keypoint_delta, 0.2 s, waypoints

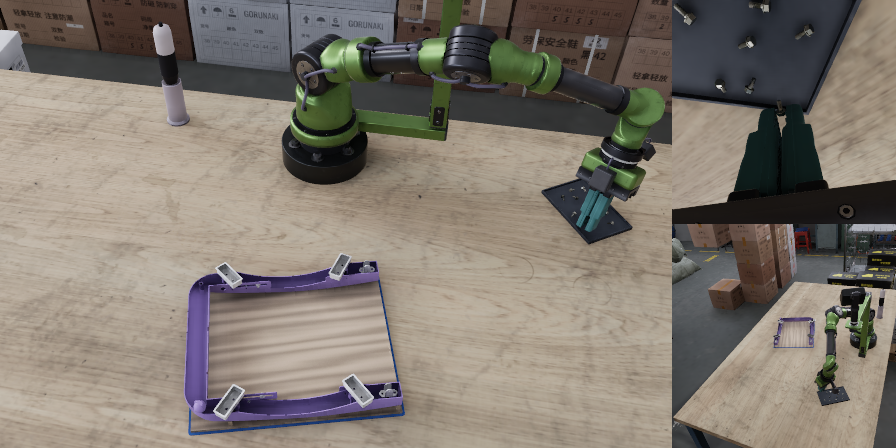R 448 927 921, -22 95 -24, 73 0 -69, 6. Camera 961, 0 71 70, 100 0 0

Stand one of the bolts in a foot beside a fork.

R498500493496500514490500508
